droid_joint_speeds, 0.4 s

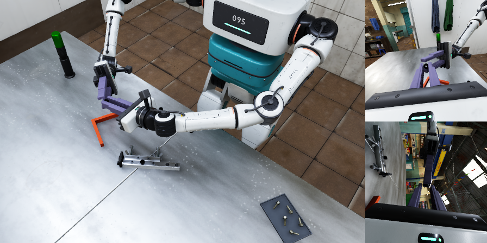R joints 73 70 -114 94 60 51 -64, 560 -257 948, 71 68 18, 0 -25 97, 28. L joints 72 1 -79 51 -39 42 -79, 559 -234 955, 0 -97 -25, -100 0 0, 15. Torso joints 314. Base. Camera 1000 405 1723, -52 -38 -76, -60 80 1

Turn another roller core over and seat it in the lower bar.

[-0.01, 0.05, -0.01, 0.00, -0.04, 0.04, 0.03, 0.76, 0.01, 0.09, -0.01, 0.09, -0.01, 0.01, 0.03, 0.93, 0.000, 0.000, 0.000, 0.000]
